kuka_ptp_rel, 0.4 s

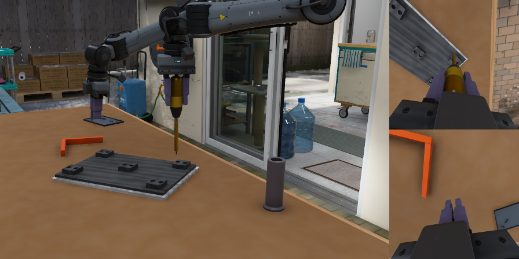R joints -18 12 -4 95 -18 -71 9, 323 -277 81, 8 -6 -99, 28 -96 8, 8. L joints -31 22 -30 126 -22 -88 -42, 162 120 194, 0 -1 -100, -98 18 0, 35. Torso joints 649. Base. Camera 517 1144 400, -36 -90 -26, -93 37 1

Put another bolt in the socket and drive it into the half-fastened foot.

R: PTP_REL {A1 3.85, A2 -6.41, A3 20.26, A4 -5.03, A5 -8.82, A6 -9.52, A7 -3.63}
R: GRIP(8.8)
L: GRIP(25.7)
